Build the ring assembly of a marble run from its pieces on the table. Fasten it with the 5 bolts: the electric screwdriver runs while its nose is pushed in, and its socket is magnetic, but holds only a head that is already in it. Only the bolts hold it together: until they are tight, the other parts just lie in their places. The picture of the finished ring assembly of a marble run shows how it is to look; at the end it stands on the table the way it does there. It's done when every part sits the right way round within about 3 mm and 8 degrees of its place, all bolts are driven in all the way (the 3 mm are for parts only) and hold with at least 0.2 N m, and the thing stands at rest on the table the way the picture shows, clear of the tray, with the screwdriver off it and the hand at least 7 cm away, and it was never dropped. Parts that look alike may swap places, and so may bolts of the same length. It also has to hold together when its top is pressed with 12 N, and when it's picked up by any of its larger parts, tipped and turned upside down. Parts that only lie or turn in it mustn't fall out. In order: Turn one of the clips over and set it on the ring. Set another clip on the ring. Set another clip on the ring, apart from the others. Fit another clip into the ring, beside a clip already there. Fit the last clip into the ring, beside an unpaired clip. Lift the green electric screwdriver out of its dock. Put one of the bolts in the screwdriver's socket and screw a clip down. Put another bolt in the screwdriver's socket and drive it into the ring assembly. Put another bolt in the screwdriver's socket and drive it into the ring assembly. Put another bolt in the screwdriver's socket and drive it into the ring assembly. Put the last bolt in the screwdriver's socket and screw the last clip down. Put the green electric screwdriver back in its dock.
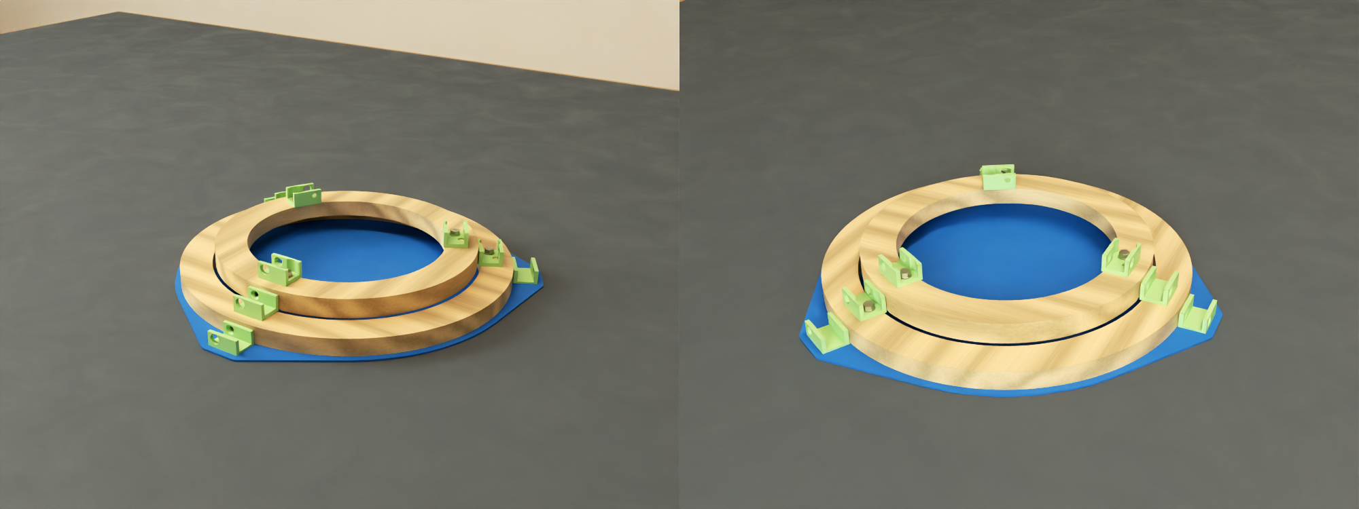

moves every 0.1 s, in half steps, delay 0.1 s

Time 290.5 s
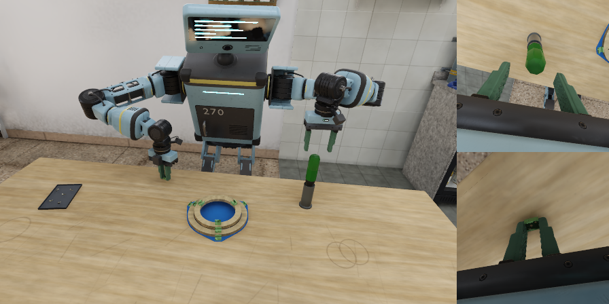C528 R438657486501600501589500454019e367588514 L577605452500600500400500507066e634568501

R525440487501536502500e517472469
R541450478500558500500
R554468470500576500500
R562482468501584502500
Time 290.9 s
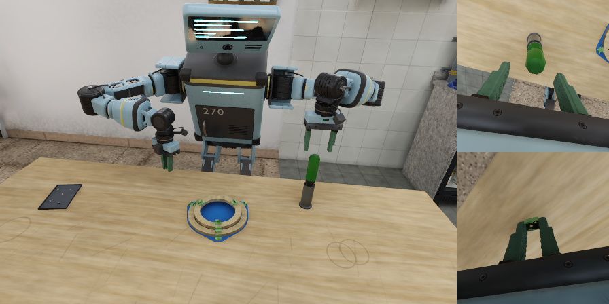C528 R445645483500600501568500426019e374585505 L577605452500600500400500507066e634568501

R564492466501586502500e556504441
R564498466500590500500
R562500468498590501500
R565500468498590501500
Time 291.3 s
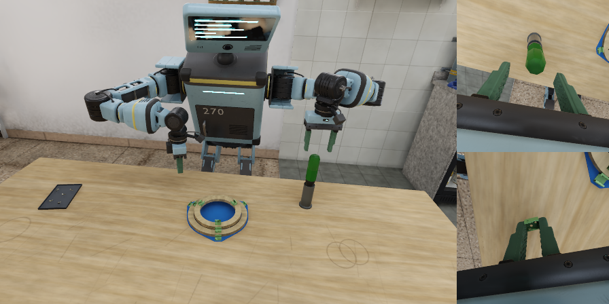C528 R459644476499600502507502400019e387587493 L577605452500600500400500507066e634568501

R566500465498590501500e562508456
R563502465498588501500
R561500466499588503500
R562498468499588503500
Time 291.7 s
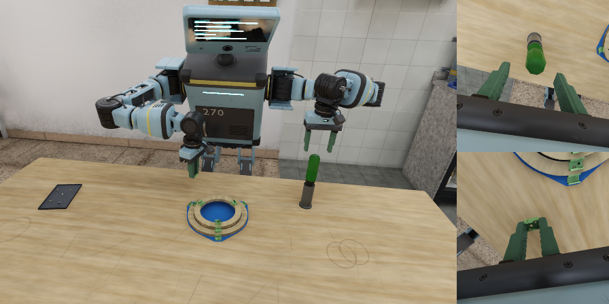C528 R474644468498600502442501418019e401589484 L577605452500600500400500507066e634569501

R563500469498590501500
R564500466498590501500
R564500466499590503500
R562500468498588504500
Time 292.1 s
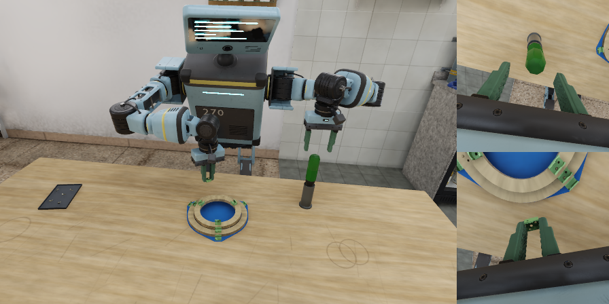C528 R488644460498600503404499474019e416591479 L577605452500600500400500507066e634569501

R564500466497588502500e569498487
R564502466497588502500
R562504468499588503500
R561510470499586503500
